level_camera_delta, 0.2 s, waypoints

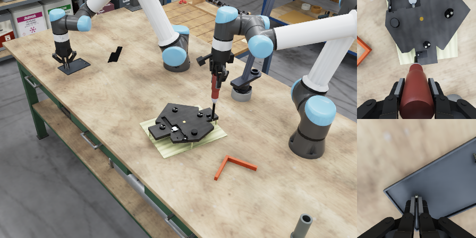R -556 1035 1653, 1 100 -2, 96 0 29, 2. L 188 812 1219, -3 100 -5, -34 4 94, 36. Camera 1063, 3 64 77, 100 -4 0

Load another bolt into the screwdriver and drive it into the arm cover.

R500501500500500500498 L500504502504500501491
